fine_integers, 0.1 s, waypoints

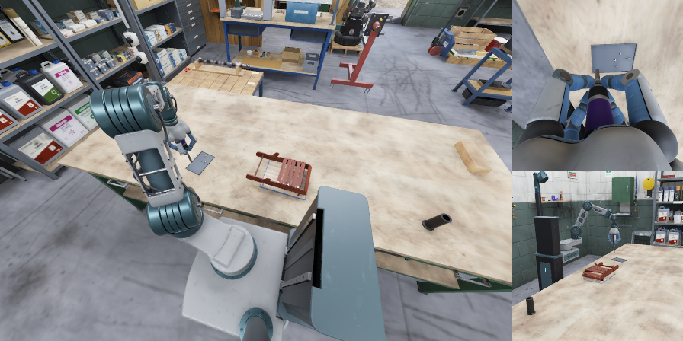R 431 -363 179, 1 -3 -100, -86 -51 0, 20, tips 0 -20 155, 20 0 155, 0 19 155, -20 0 154. Base. Head -75 54. Camera -41 92 774, 15 -57 -81, -97 -26 0
43094,-36259,17912,27143,-15474,369,1996,0,-1986,15527,1976,0,15550,0,1910,15531,-1955,0,15435,0,0,0,-13097,9417

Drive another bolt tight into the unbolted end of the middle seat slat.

35365,-38324,18912,25965,-17373,285,475,0,484,14039,-1823,-1000,12750,0,-893,13738,1646,-1000,12832,-24,-2,1,-13020,9399
